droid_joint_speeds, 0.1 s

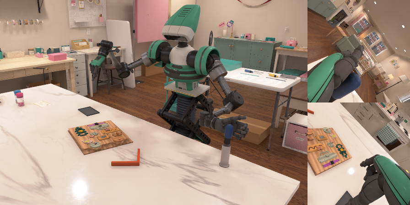R joints 52 44 -12 108 52 -99 14, 542 -287 275, 0 0 -100, 98 19 0, 71, tips 15 -12 123, 16 104 124, 6 44 74, -10 41 65, -21 39 60. L joints 15 46 -4 89 133 79 0, 512 644 199, 76 65 6, 65 -76 -1, 0, tips 64 -95 80, 23 -81 105, 5 -84 111, -13 -79 106, -32 -68 91. Torso joints 225. Base. Camera 1556 1109 713, -70 -63 -34, -68 74 2

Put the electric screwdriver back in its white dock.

[-0.01, 0.00, 0.00, 0.00, 0.00, 0.01, 0.00, 0.26, 0.000, 0.000, 0.000, 0.000, 0.000, 0.000, 0.000, 0.000, 0.000, 0.000, 0.000, 0.000, 0.000, 0.000, 0.000, -0.49, 0.14, 0.21, 0.36, 0.11, 0.13, 0.08, 1.00, 0.000, 0.000, 0.000, 0.000, 0.000, 0.000, 0.000, 0.000, 0.000, 0.000, 0.000, 0.000, 0.000, 0.000, 0.000, 0.002, 0.000, 0.000, 0.00]
